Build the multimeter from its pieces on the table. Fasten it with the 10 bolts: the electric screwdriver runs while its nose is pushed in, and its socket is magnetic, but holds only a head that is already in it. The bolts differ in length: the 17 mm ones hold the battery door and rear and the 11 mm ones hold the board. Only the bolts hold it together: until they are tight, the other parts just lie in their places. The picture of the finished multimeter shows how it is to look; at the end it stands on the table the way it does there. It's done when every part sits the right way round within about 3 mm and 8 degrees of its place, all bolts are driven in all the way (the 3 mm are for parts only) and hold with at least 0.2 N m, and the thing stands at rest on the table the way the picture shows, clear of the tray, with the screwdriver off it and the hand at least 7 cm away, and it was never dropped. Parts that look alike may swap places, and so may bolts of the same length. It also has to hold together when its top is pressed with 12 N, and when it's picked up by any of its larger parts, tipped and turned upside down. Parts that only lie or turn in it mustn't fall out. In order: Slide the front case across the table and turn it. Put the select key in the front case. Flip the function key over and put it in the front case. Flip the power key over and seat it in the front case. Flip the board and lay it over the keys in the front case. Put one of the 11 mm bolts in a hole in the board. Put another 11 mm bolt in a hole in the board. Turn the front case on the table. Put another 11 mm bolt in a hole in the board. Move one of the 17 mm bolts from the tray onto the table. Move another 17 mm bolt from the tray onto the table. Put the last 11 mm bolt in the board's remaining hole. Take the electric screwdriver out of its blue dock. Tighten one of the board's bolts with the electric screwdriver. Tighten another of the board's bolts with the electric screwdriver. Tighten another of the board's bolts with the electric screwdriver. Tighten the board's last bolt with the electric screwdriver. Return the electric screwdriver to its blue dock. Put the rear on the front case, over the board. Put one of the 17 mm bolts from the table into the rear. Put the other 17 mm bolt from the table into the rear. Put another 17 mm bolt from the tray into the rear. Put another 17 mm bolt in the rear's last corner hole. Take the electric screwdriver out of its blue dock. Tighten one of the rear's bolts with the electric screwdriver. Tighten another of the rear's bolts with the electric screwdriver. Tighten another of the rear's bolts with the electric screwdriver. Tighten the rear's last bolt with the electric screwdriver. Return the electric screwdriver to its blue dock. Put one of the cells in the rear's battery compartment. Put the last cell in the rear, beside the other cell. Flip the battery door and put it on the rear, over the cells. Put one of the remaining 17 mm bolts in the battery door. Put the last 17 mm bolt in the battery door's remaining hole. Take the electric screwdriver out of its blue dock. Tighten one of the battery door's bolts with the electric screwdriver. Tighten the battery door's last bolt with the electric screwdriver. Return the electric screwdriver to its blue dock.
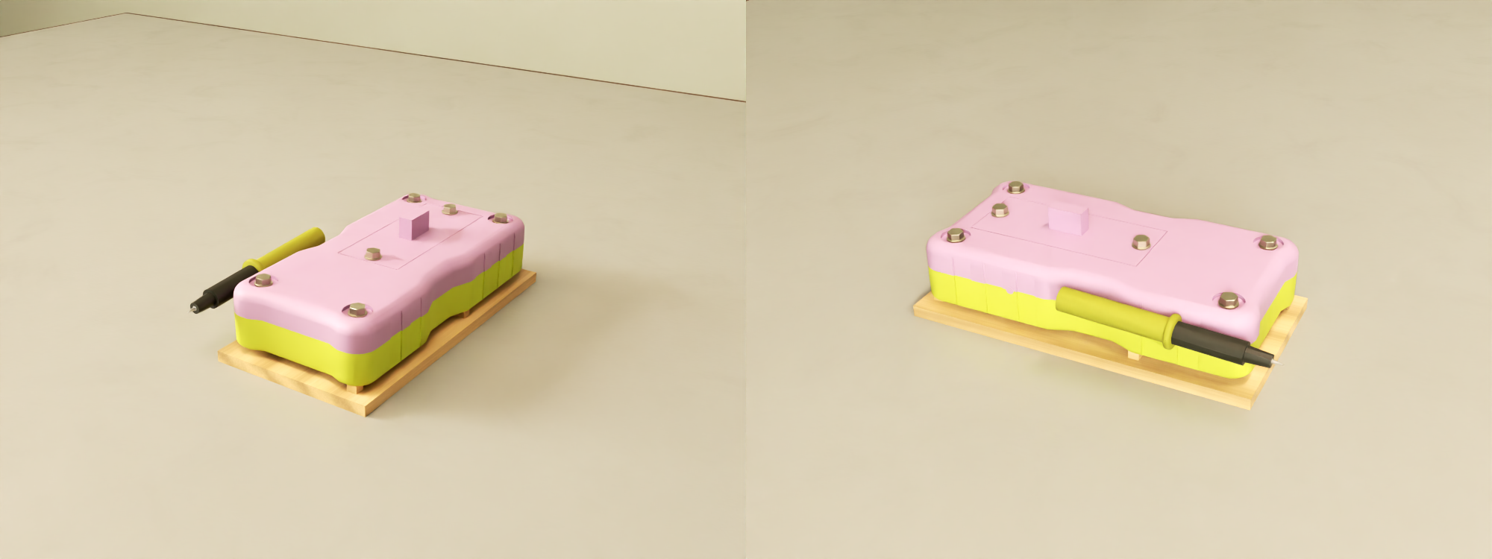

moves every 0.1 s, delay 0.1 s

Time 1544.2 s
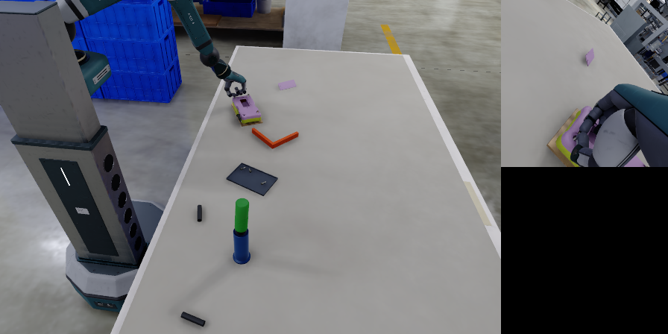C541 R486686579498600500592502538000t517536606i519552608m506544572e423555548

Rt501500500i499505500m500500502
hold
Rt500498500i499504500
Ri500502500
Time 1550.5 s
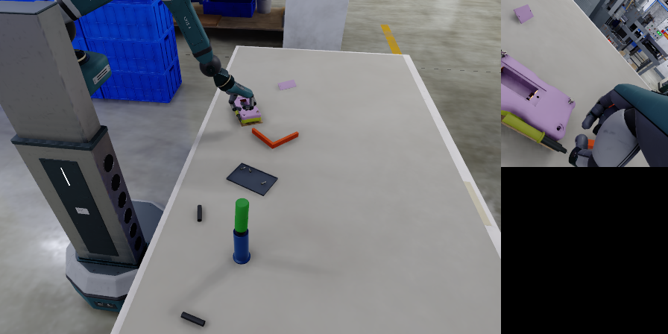C541 R493679539499600502599500510004t517534606i518561608m506544574e426548525

R511504443500511500500t500499500
R510504444500511500500
R510505444500511499500i499501500
R510506444500510500500
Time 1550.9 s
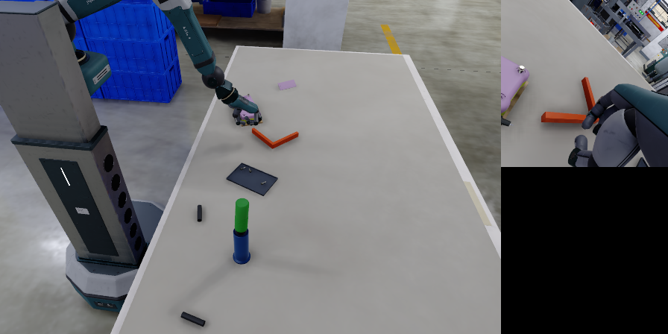C541 R498681517500600502600501494005t517533607i518561608m506544574e428551514

R511505444500510500500i500501500
R510505444500510500500
R510504444500510499500t500499500
R510504444499509499500
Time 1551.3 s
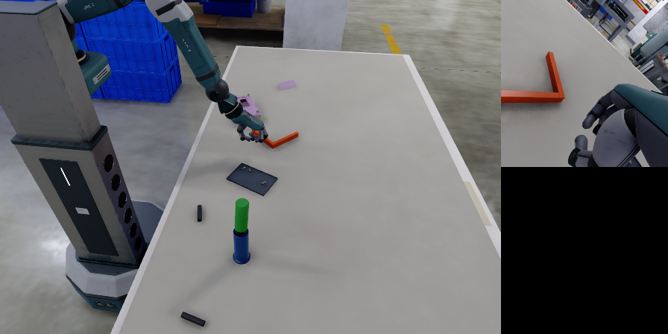C541 R502684492500600503597501477005t517533606i518562608m506544574e429556502

R510504444499509499500
R509505444500509500500
R509505445500509500500
R508504451500507500500
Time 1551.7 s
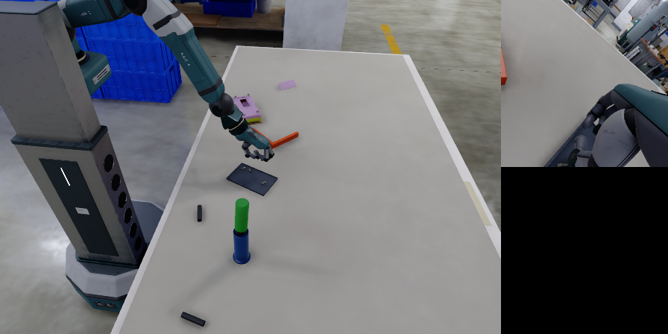C541 R507686469500600503593501465006t517532606i518562608m506544574e428562491

R507504459499506499500
R504502474
hold
R500499497500500500500
